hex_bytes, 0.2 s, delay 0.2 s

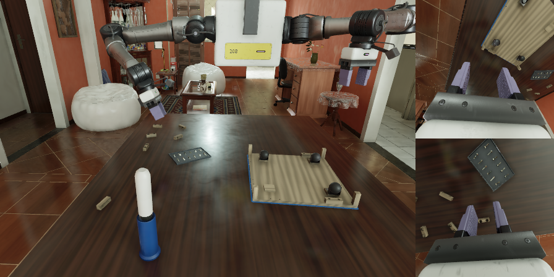R -189 305 969, 42 90 -9, -4 -8 -100, 34. L 476 145 835, -1 100 0, -97 0 -24, 55. Base. Camera 466, 0 39 92, 100 -1 0

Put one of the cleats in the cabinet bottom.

6EF7C180684168781EA45800800800800800800695800800800
